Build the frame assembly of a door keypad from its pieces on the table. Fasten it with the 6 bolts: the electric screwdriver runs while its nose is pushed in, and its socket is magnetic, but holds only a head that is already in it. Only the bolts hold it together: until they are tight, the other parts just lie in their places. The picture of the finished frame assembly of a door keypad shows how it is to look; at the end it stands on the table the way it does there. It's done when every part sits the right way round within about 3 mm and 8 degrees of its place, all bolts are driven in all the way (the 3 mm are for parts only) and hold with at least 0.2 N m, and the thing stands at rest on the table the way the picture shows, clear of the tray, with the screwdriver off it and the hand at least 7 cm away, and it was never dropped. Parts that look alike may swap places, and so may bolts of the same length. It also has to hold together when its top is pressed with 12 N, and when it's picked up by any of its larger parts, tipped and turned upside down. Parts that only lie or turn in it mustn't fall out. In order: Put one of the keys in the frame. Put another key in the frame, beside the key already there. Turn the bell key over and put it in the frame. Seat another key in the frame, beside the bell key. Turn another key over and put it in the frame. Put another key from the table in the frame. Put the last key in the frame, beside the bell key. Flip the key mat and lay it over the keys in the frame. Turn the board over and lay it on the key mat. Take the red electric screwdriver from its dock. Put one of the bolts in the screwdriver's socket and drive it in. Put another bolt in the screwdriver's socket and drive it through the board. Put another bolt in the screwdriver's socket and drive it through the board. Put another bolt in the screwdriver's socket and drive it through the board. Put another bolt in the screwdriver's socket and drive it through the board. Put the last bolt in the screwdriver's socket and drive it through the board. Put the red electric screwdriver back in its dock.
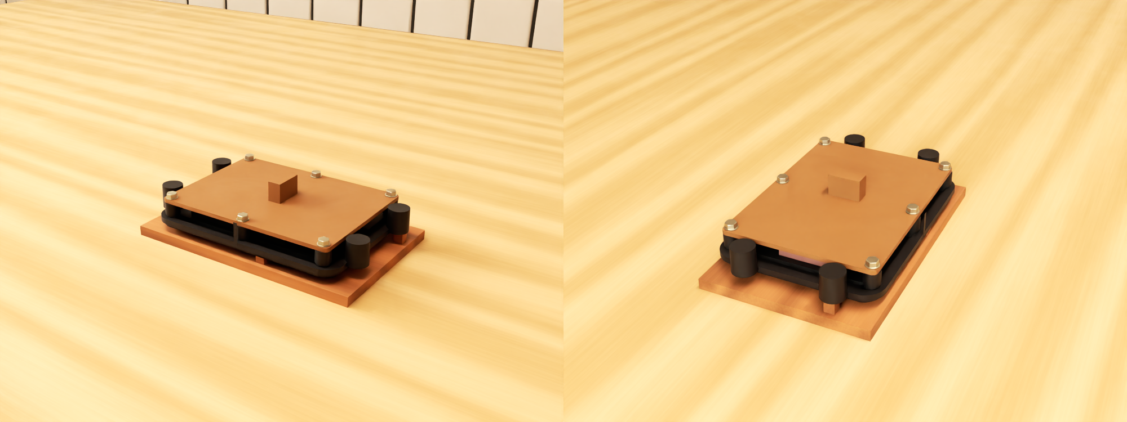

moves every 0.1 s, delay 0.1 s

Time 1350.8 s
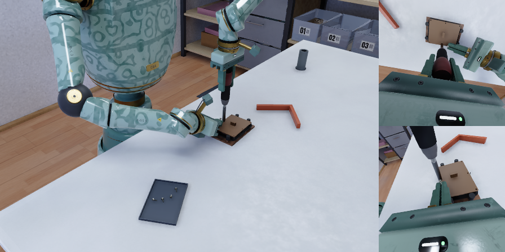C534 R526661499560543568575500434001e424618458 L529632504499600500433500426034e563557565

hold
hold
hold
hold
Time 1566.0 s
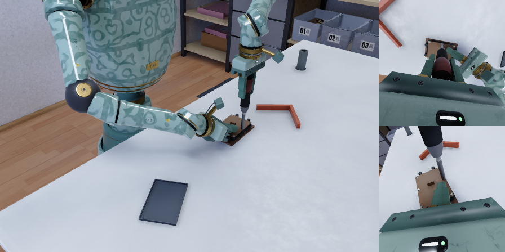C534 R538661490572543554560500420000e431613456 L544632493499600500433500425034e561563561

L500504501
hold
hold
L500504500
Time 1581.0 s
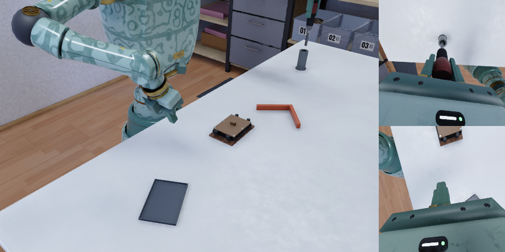C534 R489638466528591532575500434000e405568462 L629611627499600501422500437034e574557675

L498528500
L499529501
L499527501
L499524500
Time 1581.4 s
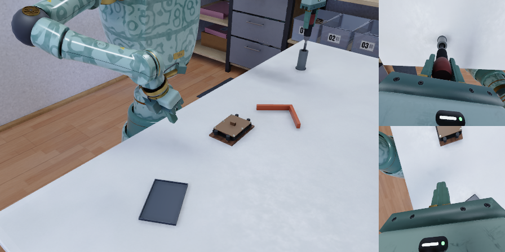C534 R489638466528591532575500434000e405568462 L628624627499600501421500438034e575558674

L499519500
L500514500
L500511500
L499509500
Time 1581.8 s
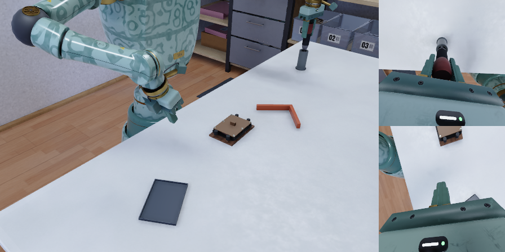C534 R489638466528591532575500434000e405568462 L628633627499600501422500438034e576559673

L499506500
L500503500
L500501499
hold
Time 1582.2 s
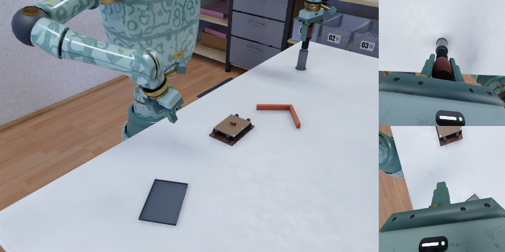C534 R489638466528591532575500434000e405568462 L628636627499600501421500438034e577560672

hold
hold
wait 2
L501501499499500500522
hold
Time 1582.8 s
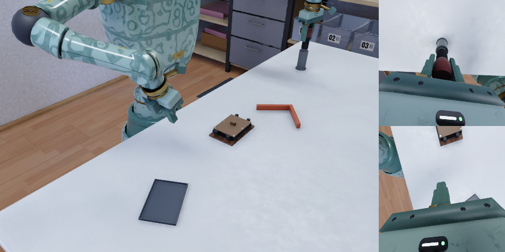C534 R489638466528591532575500434000e405569462 L628637627499600501422500438034e577560672

L500500500
hold
L499497501
L499494500
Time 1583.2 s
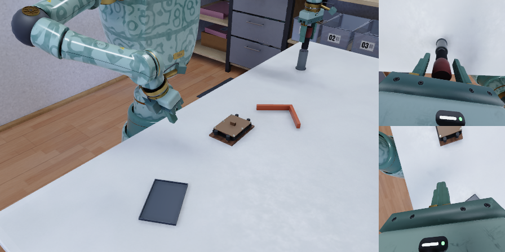C534 R489638466528591532575500434000e405569462 L628637626499600500421500438056e577560672

L500488500
L500481500
L499473500
L499466500
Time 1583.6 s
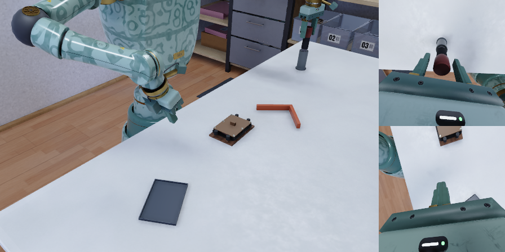C534 R489638466528591532575500434000e405569462 L628631626499600500421500438056e576559673

L499464500
L499467500500500500500
L500473500
L500482500
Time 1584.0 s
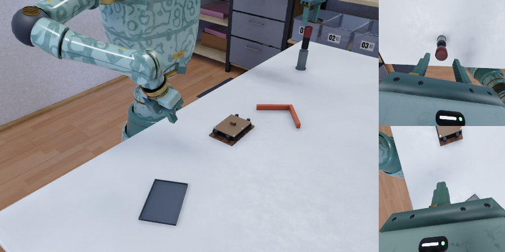C534 R489638466528591532575500434000e405568462 L628618626500600500421500438056e574558675

L499490500
L499496500
hold
hold
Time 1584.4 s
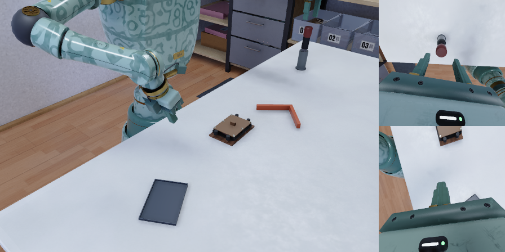C534 R489638466528591532575500434000e405569462 L628612626500600500422500438056e574557675

hold
hold
hold
hold
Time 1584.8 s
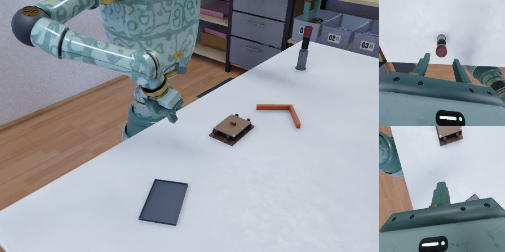C534 R489638466528591532575500434000e405568462 L628613626499600500422500438056e574557675

hold
hold
hold
hold
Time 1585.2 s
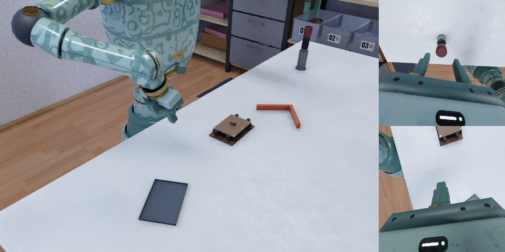C534 R489638466528591532575500434000e405568462 L628613626499600500422500438056e574557675

done
